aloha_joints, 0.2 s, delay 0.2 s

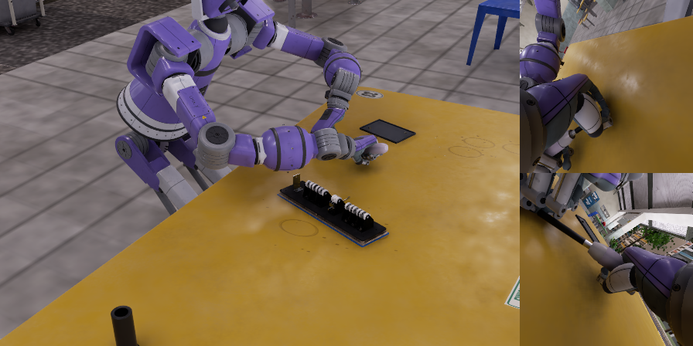R joints 93 29 -71 80 -76 30 110, 615 47 7, 40 38 -84, 2 91 42, 0, tips 35 64 102, 21 40 65, 5 39 65, -10 38 58. L joints 89 48 -68 112 88 -59 -62, 460 58 -3, 28 -11 -95, 34 94 0, 0, tips 19 -42 105, 19 -53 106, 6 -44 65, -10 -43 57. Torso joints 297. Base. Camera 1275 -1522 905, -49 73 -48, 84 54 -3
[1.557, 0.832, -1.179, 1.956, 1.542, -1.030, -1.080, 0.00, 0.019, -0.042, 0.105, 0.019, -0.053, 0.106, 0.006, -0.044, 0.065, -0.010, -0.043, 0.057, 1.617, 0.501, -1.244, 1.397, -1.321, 0.523, 1.926, 0.00, 0.035, 0.064, 0.102, 0.021, 0.040, 0.065, 0.005, 0.039, 0.065, -0.010, 0.038, 0.058, 0.297, 0.000, 0.000, 0.000]

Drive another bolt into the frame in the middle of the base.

[1.558, 0.827, -1.180, 1.946, 1.539, -1.030, -1.085, 0.00, 0.018, -0.044, 0.105, 0.019, -0.051, 0.105, 0.006, -0.044, 0.065, -0.010, -0.042, 0.058, 1.621, 0.493, -1.236, 1.374, -1.313, 0.533, 1.915, 0.00, 0.034, 0.065, 0.101, 0.021, 0.046, 0.058, 0.006, 0.047, 0.059, -0.010, 0.044, 0.053, 0.297, 0.000, 0.000, 0.000]
